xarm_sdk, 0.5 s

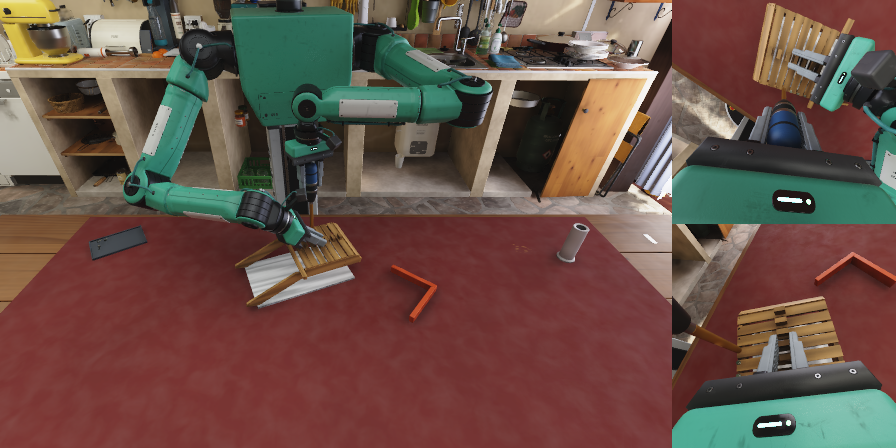R 469 -17 99, -11 74 -66, 99 15 0, 17. L 397 -22 231, 1 -1 -100, 29 -96 1, 36. Base. Camera 1194 -165 700, -77 21 -60, 25 97 1
right.set_servo_cartesian([469.5, -16.5, 98.6, -180.0, -48.5, 98.6])
right.set_gripper_position(128)
left.set_servo_cartesian([396.5, -21.8, 230.6, 179.6, -0.3, 17.0])
left.set_gripper_position(277)
base.move(0.0, 0.0, 0.0)

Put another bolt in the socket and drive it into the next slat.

right.set_servo_cartesian([468.9, -16.9, 92.0, -179.6, -48.0, 98.2])
right.set_gripper_position(0)
left.set_servo_cartesian([397.3, -21.9, 224.5, 179.6, 0.0, 16.9])
left.set_gripper_position(0)
